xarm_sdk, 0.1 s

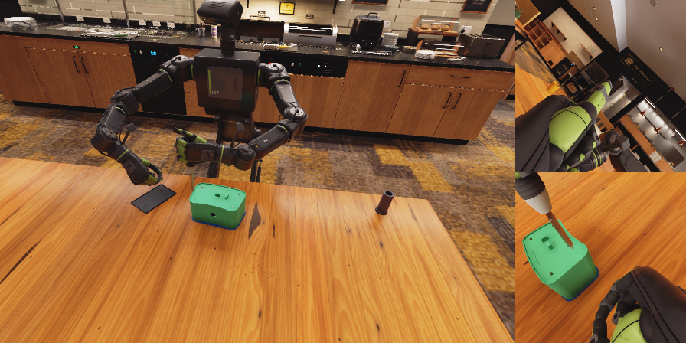R 561 -138 127, -55 50 -67, 81 51 -28, 0, tips 18 40 106, 19 50 107, 7 44 69, -10 41 62, -21 40 56. L 580 -43 316, -47 -88 10, -88 45 -17, 0, tips 65 -96 80, 22 -39 75, 5 -36 73, -11 -34 72, -29 -46 78. Base. Camera 1303 288 748, -80 -8 -59, -13 99 5
right.set_servo_cartesian([561.4, -137.5, 127.5, -156.9, -43.6, 106.0])
right.set_gripper_position(0)
right.move_thumb(17.9, 39.8, 106.3)
right.move_index(19.4, 50.0, 107.3)
right.move_middle(6.8, 43.6, 69.3)
right.move_ring(-9.9, 41.4, 62.2)
right.move_little(-21.0, 40.0, 56.0)
left.set_servo_cartesian([580.3, -42.9, 315.6, -58.2, -78.6, 120.4])
left.set_gripper_position(0)
left.move_thumb(65.0, -95.5, 79.9)
left.move_index(21.7, -39.3, 74.8)
left.move_middle(5.1, -35.5, 72.7)
left.move_ring(-10.9, -33.9, 72.0)
left.move_little(-28.6, -46.1, 77.6)
base.move(0.0, 0.0, 0.0)

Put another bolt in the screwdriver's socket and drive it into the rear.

right.set_servo_cartesian([570.7, -132.1, 115.8, -158.0, -36.4, 105.7])
right.move_thumb(17.7, 40.3, 105.6)
right.move_index(19.6, 49.4, 106.2)
right.move_middle(6.7, 43.6, 69.1)
right.move_ring(-9.9, 41.4, 62.3)
right.move_little(-21.1, 39.9, 56.0)
left.set_servo_cartesian([589.0, -39.2, 296.7, -62.3, -80.7, 124.9])
left.move_thumb(64.0, -96.2, 79.9)
left.move_index(21.8, -40.5, 71.0)
left.move_middle(5.2, -38.0, 67.4)
left.move_ring(-11.0, -35.4, 67.7)
left.move_little(-28.7, -45.9, 76.2)
base.move(0.0, 0.2, 0.0)
